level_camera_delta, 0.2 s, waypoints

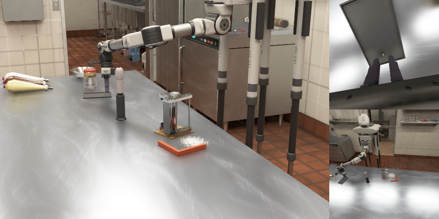R -312 610 2315, 0 100 0, -8 0 100, 21. Base. Camera 648, 0 30 95, 100 1 0

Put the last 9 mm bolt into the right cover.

R500512500500501500490
